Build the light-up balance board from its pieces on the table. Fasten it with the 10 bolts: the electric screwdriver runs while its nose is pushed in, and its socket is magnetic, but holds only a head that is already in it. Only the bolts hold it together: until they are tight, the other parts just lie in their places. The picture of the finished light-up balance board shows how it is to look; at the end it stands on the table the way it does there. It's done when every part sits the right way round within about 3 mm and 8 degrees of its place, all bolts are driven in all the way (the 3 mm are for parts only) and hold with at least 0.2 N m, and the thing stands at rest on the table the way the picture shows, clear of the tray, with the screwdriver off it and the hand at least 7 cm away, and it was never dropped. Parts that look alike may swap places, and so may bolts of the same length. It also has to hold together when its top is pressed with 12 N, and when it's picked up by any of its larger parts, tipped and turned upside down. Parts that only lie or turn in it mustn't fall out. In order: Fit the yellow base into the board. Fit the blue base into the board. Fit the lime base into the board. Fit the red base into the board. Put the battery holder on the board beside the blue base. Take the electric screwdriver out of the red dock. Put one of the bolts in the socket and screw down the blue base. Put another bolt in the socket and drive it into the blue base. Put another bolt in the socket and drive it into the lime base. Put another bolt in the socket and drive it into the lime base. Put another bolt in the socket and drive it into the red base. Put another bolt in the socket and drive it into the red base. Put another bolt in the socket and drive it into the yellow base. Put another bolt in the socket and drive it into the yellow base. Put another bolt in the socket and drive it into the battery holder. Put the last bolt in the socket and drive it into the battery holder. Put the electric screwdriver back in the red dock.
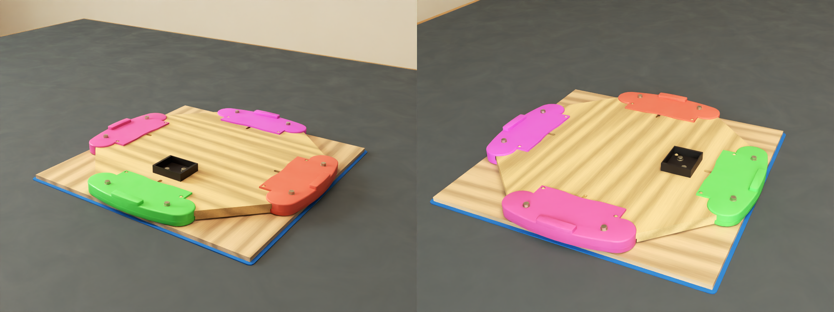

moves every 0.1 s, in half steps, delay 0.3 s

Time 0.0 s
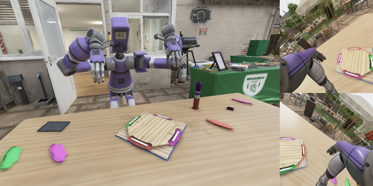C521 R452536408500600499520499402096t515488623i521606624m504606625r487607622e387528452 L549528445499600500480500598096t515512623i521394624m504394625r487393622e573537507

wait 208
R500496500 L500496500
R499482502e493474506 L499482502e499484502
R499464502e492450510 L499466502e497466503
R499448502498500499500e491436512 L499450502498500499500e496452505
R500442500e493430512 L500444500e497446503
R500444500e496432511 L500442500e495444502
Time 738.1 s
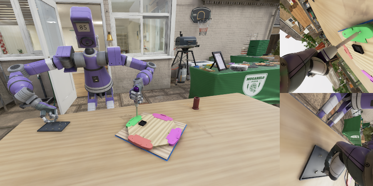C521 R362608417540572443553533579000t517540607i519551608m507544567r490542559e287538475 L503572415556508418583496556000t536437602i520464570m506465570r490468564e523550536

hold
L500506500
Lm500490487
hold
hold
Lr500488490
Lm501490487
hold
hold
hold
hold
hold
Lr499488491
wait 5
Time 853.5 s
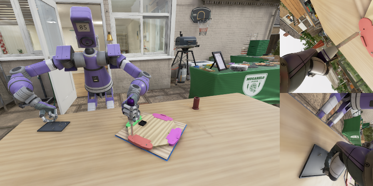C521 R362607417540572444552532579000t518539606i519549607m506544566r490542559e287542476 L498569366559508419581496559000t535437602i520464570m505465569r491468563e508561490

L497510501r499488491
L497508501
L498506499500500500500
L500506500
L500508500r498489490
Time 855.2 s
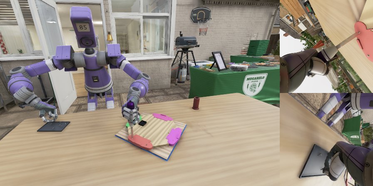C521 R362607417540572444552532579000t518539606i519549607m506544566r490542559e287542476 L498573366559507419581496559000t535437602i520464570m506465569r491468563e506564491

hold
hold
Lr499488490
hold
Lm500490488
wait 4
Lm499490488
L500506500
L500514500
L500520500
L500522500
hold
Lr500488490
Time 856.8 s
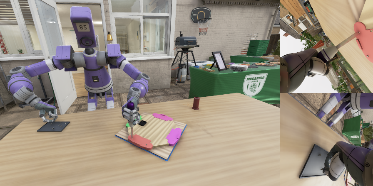C521 R362606417540572443552532579000t518539606i519549607m506544566r490542559e287542476 L498574366559508419581497559000t535437602i520464570m505465569r491468563e505565491

hold
L497514501m501490488
hold
hold
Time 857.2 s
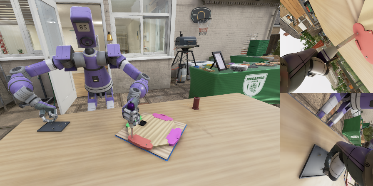C521 R362607417541572443552532579000t518539606i519549607m506544566r490542559e287542476 L498575365559509420581497559000t535437602i520464570m505465569r491468563e505564490

hold
hold
L497512501
hold
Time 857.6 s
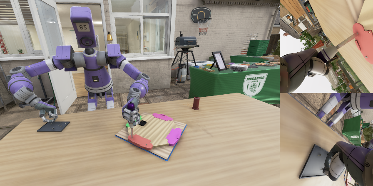C521 R362607417541572443552532579000t518539606i519549607m506544566r490542559e287542476 L498575365559508419581497559000t535437602i520464570m506465569r491468563e505564490

L497510501r499488491
hold
hold
hold
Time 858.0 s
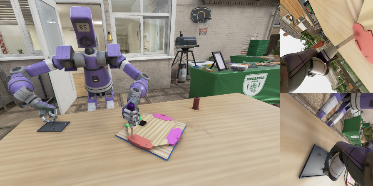C521 R362607417541572443552532579000t518539606i519549607m506544566r490542559e287542476 L498575366559508420581497559000t535437602i520464570m506465569r491468563e505564490

hold
hold
Lm500490488r498489490
hold
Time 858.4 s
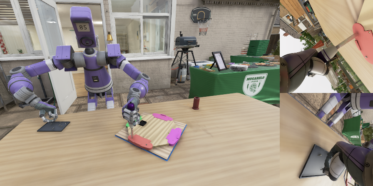C521 R362606417541572443552532579000t518539606i519549607m506544566r490542559e287542476 L498575366559508420581497559000t535437602i520464570m506465569r491468563e505564490

hold
hold
hold
hold
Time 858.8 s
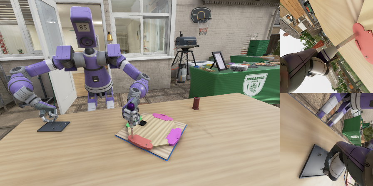C521 R362606417540572443552532579000t518539606i519549607m506544566r490542559e287542476 L498575366559508420581497559000t535437602i520464570m506465569r490468563e505564491

hold
hold
Lr500488491
hold
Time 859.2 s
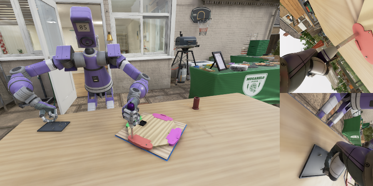C521 R362606417540572443552532579000t518539606i519549607m506544566r490542559e287542476 L498575366559508420581497559000t535437602i520464570m506465569r490468563e505565491

hold
hold
L497512501
hold
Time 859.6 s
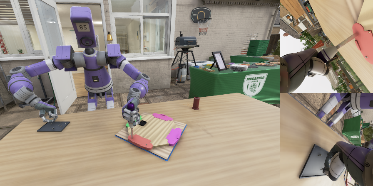C521 R362606417540572443552532579000t518539606i519549607m506544566r490542559e287542476 L498575366559508420581497559000t535437602i520464570m506465569r491468563e505565491

hold
hold
hold
hold
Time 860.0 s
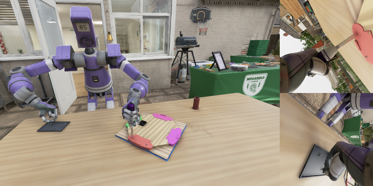C521 R362606417540572443552532579000t518539606i519549607m506544566r490542559e287542476 L498575366559508420581497559000t535437602i520464570m506465569r491468563e505565491

Li502492487r499488491
hold
hold
hold
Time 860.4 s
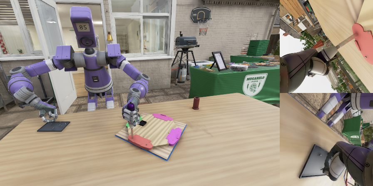C521 R362606417540572443552532579000t518539606i519549607m506544566r490542559e287542476 L498575366559508420581497559000t535437602i520464570m506465569r491468563e505565491

hold
hold
Lm499489488
hold
hold
Lr498488491
Li501492487
Lm500489488
L500512500
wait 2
Lm501490488r499489490
L497510501
hold
L497512501
Lr500488491
hold
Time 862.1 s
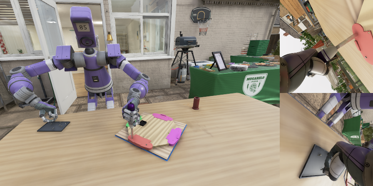C521 R362606417541572443552532579000t518539606i519549607m506544566r490542559e287542476 L498575366559508420581497559000t535437602i520464570m506465569r490468563e505565491

hold
hold
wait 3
Li502492487
hold
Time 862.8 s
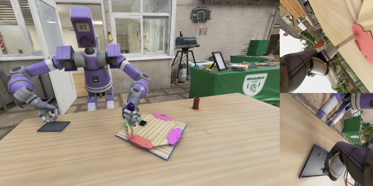C521 R362606417541572443552532579000t518539606i519549607m506544566r490542559e287542476 L498575366559508420581497559000t535437602i520464570m506465569r491468563e505565491

hold
hold
Lr499489490
hold
Lm500489488
hold
Li501492487
hold
hold
hold
hold
hold
Lr498488491
hold
hold
hold
hold
hold
Lm499490488r499489490
hold
hold
Lr500488491
Lm500489488
hold
hold
Lm501490488
hold
hold
hold
hold
Li502492487
hold
hold
Lr499489490
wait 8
Lm500489488
hold
hold
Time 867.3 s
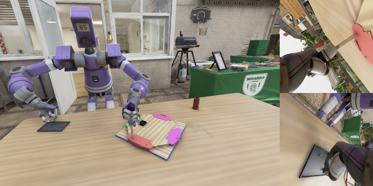C521 R362606417541572443552532579000t518539606i519549607m506544566r490542559e287542476 L498575366559508419581497559000t535437602i520464570m506465569r490468563e505565491

hold
hold
Li501492487
Lr498488491
hold
hold
hold
hold
hold
Lr499488490
hold
hold
hold
Lr500488491
hold
hold
hold
Lm499490488
hold
hold
hold
Lm500490488r499489490
hold
hold
Li502492488
Lm501490488
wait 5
Li501492487
hold
hold
hold
hold
